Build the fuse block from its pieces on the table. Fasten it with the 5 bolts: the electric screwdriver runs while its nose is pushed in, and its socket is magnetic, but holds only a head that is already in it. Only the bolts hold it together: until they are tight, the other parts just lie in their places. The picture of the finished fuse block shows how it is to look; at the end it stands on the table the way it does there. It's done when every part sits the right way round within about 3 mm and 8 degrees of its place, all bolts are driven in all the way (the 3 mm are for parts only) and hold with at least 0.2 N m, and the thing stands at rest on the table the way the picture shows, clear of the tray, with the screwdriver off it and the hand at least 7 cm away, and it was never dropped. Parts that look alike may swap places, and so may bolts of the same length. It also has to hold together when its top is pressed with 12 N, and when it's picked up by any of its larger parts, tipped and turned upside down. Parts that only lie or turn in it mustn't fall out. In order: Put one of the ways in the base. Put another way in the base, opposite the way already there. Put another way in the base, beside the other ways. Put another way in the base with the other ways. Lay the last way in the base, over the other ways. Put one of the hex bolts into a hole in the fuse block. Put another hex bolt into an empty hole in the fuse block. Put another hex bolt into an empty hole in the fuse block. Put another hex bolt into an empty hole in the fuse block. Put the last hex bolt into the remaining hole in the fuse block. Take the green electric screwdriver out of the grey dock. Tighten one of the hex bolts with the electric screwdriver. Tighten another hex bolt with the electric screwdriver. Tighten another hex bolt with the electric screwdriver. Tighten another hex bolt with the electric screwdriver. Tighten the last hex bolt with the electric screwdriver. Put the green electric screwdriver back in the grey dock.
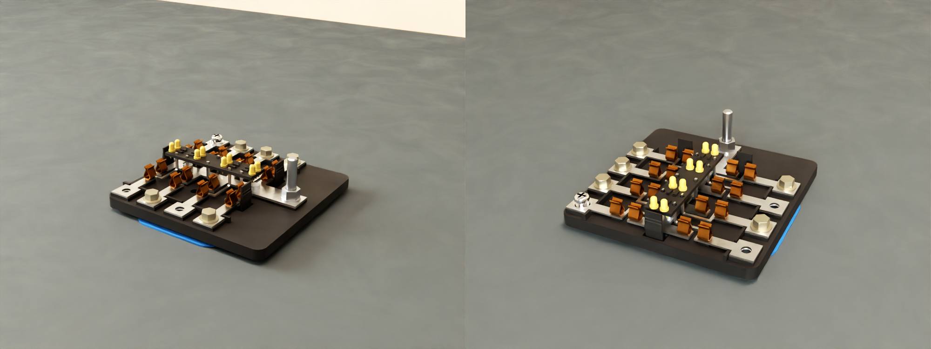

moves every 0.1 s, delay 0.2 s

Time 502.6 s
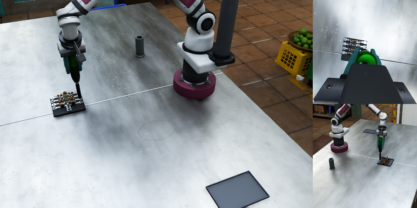C539 R427650480484593534590500543031

hold
hold
R501503500
hold
hold
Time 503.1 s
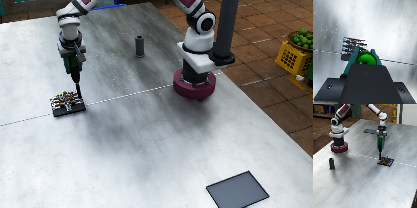C539 R427651480484593534590500543031

R500503500
hold
R500503500
hold
R500503500
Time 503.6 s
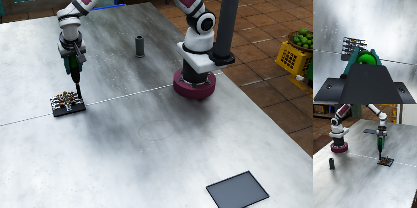C539 R427651480484593534590500543031

hold
R500503500
hold
hold
hold
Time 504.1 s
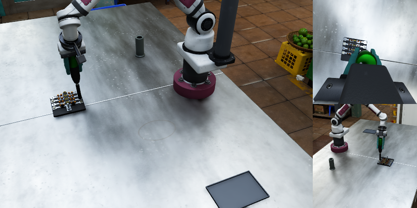C539 R427651480484593534590500544031

hold
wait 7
R500501499500499500500
R500499499500498500500
R500497500499497500500
R500497501
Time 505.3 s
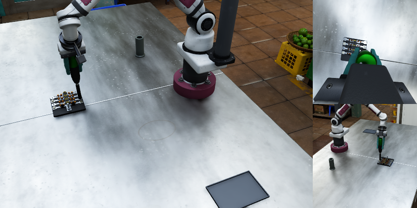C539 R427651480484593534590500544031

R500494500
R500490500
R500490499
R500495500
hold
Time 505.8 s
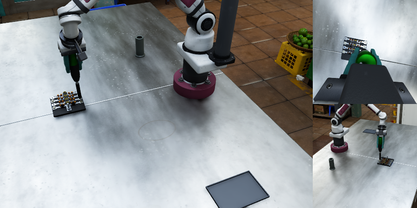C539 R427649480483593533589500546031

hold
hold
hold
hold
hold
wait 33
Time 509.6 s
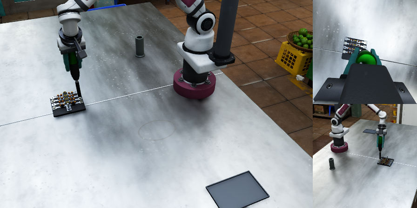C539 R427648480483593533589500546031

hold
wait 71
R500498500501499500500
R499497501502498500500
R497496502504496501500
R497497502506494501500
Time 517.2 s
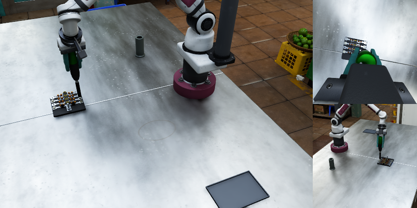C539 R427647480483593533589500546031

R497498502506494501500
R498500503504495500500
R498501502502497500500
hold
hold
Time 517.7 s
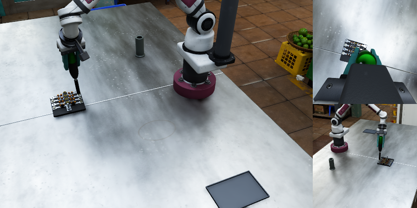C539 R425647482479589539584496554031

hold
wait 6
R500499500501500500500
hold
hold
hold
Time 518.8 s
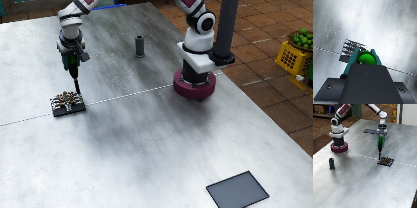C539 R425647482478589540583496555031

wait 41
R501500500
R501501501
R500501501499500500500
hold
R500500501
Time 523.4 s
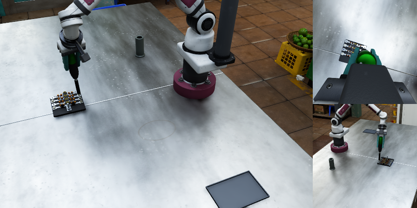C539 R425647482478589540583496555031

R500502501
R500502500500498500500
R500500500501495499500
R499498500501493499500
R498499499500492499500
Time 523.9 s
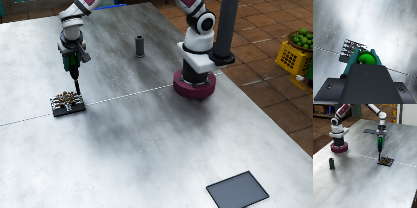C539 R425648482477589539582496557031

R499500499500494499500
R500500499500497500500
R500500499
R500501500
hold
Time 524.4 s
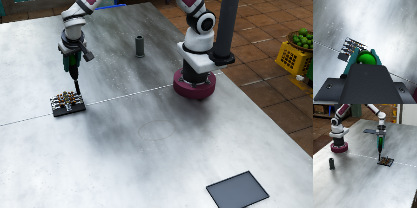C539 R425648482474589537576495565031

hold
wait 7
R500501501499500500500
R500501502498500499500
R499501503497500499500
R499500503497500500500
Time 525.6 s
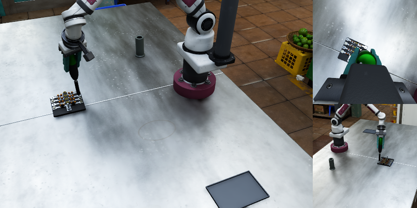C539 R425649482474590536576496565031

R499500504497500500500
R499500504497500500500
R499500504497500500500
R499500503497500500500
R500502503
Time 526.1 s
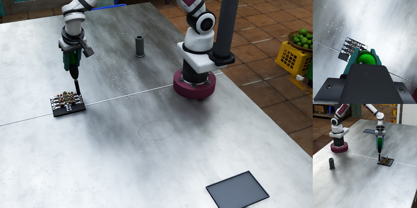C539 R424649484475592531576498565031

R500503501499500500500
R500503501
R500504500
R500504500
hold
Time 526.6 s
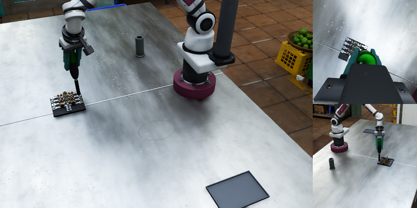C539 R424649485476593528576500565031

hold
hold
R500503500
hold
hold
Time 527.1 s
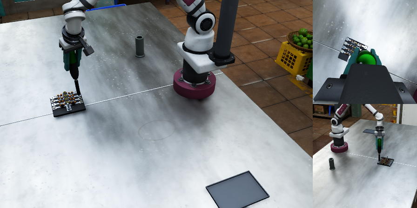C539 R424650485476593528576500565031

hold
hold
hold
hold
hold
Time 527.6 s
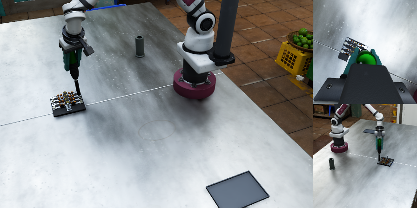C539 R424650485476593528576500565031

R500503500
hold
R500503500
hold
R500503500
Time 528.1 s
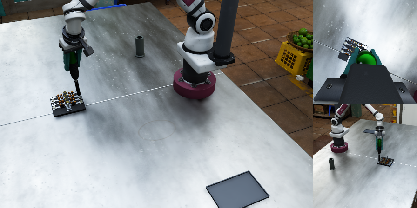C539 R424650485476593528576500565031

hold
hold
R500503500
hold
hold
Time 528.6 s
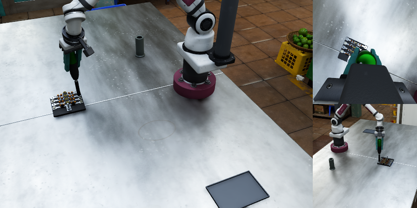C539 R424650485476593528576500565031

hold
R500503500
hold
hold
R500503500
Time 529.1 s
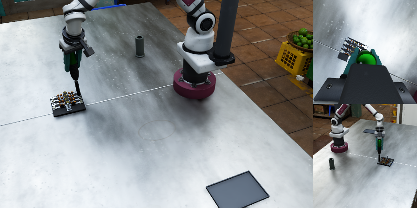C539 R424651485476593528575500566031

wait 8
R500502500
R500500500500498500500
R500497500500497500500
R501497500
R501495500500499500500
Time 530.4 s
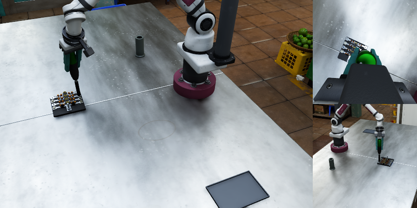C539 R424650485476593528575500566031

R500491499
R500490499
R500494500
hold
R500499500
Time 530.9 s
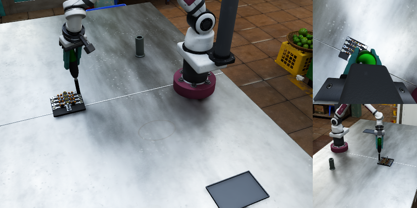C539 R424647485475593528574500567031

hold
hold
hold
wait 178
R500497500
R500493500
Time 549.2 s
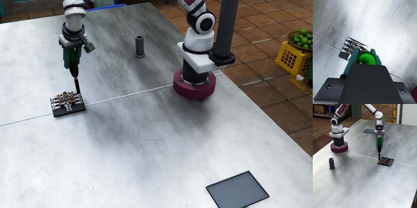C539 R424647485475593528574500567031

R503488504500501500500
R506484509500502500500
R512482517500504500500
R518481526500507500500
R523482534500509500500
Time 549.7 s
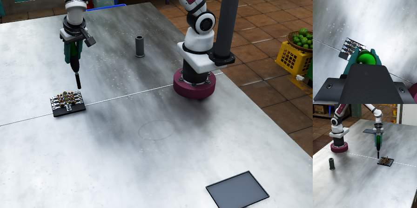C539 R426642488475593528575500566031

R526483539501510499500
R529484541501510499500
R530485541501511499500
R529487542501511499500
R528489542501511499500
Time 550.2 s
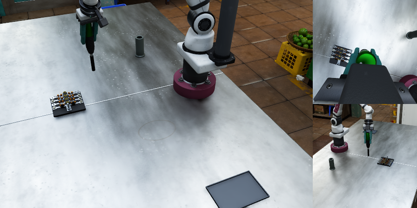C539 R440633507479593531585501553031

R528490543501511499500
R529489545501511499500
R529490545501511500500
R529491544501511500500
R529491543501511499500
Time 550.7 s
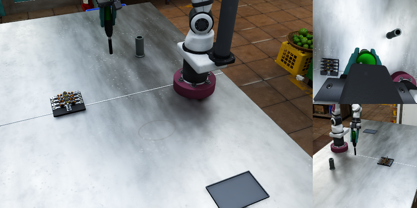C539 R455627529486593534593501536031

R529491544501511499500
R529492545501511499500
R528494545502511499500
R527497542502510499500
R525501538501509499500
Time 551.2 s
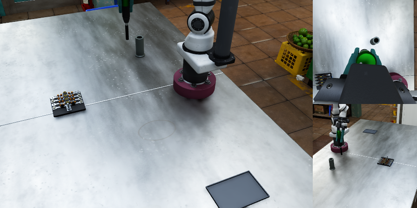C539 R471623553493593536598501518031

R520505529501508499500
R513509520501505499500
R507510511501503500500
R502508504
R500505501
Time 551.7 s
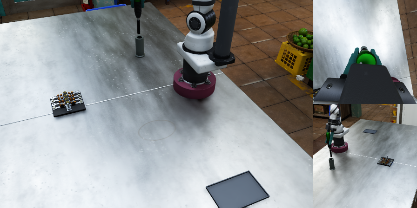C539 R482626568498593537600500505031

hold
hold
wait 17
R500500499
R500502499
R500505499
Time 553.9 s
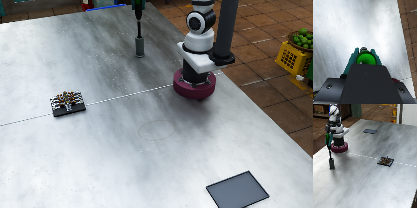C539 R482628569498593538600500504031

R501510499
R501516499
R501521499
R500526499
R500529500
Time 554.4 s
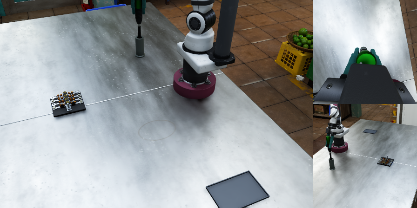C539 R482634568499593538600500504031

R500528500
R500526500
R500519500
R501512500
R501506500
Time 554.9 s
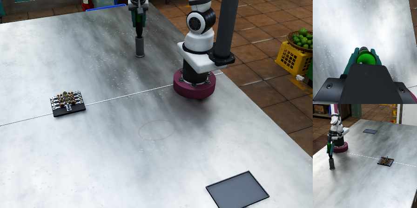C539 R482649568498593537600500504031

R500503500
R500502500
R500501500501500499500
hold
R501499500
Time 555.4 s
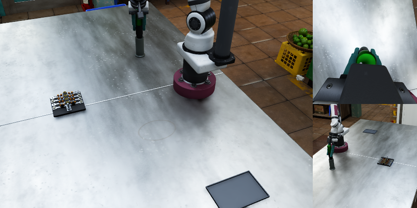C539 R482652568498593537600500504031

hold
R501500500500500500524
hold
hold
hold
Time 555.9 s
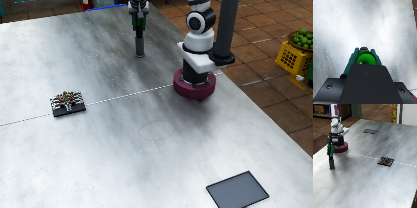C539 R482652568498593538600501504031

hold
hold
hold
R500500496
R501500491
R501498482
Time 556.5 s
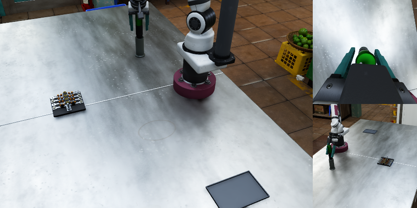C539 R482652568498593538600500504055

R500497474
R500496469
R501495468
R501496475
R501498483
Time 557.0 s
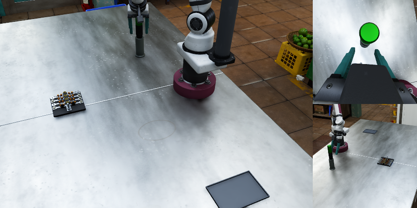C539 R482650556498592539600500504055

R501500491
hold
R500500499
hold
R500500500
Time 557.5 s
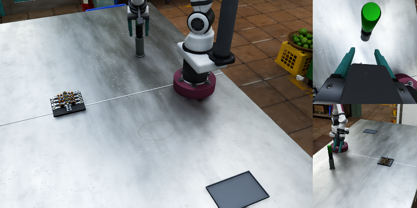C539 R483649550498592538600500504055

hold
hold
hold
hold
hold
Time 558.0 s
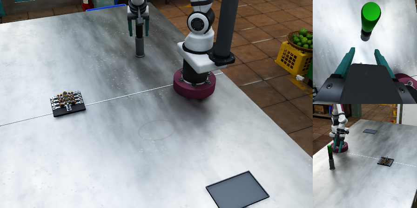C539 R483649549498593538600500504055

hold
hold
hold
hold
hold
